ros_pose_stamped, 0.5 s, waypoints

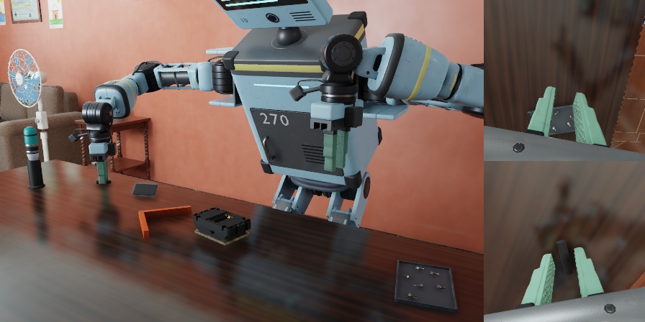R 379 -521 17, 0 0 -100, -75 -66 0, 26. L 449 281 197, 0 0 -100, -99 16 0, 24. Base. Camera 1237 604 414, -80 -55 -25, -57 82 -1
right_pose: {position: {x: 0.3788, y: -0.5211, z: 0.0170}, orientation: {x: -0.911, y: 0.413, z: 0.000, w: 0.000}}
right_gripper: {position: 0.0261}
left_pose: {position: {x: 0.4489, y: 0.2810, z: 0.1967}, orientation: {x: 0.646, y: -0.763, z: 0.000, w: 0.003}}
left_gripper: {position: 0.0238}
base: {forward: 0.0000, left: 0.0000, turn_left: 0.000}

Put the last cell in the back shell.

right_pose: {position: {x: 0.3787, y: -0.5211, z: 0.0150}, orientation: {x: -0.911, y: 0.413, z: 0.000, w: 0.000}}
right_gripper: {position: 0.0001}
left_pose: {position: {x: 0.4488, y: 0.2808, z: 0.1968}, orientation: {x: 0.646, y: -0.763, z: 0.000, w: 0.003}}
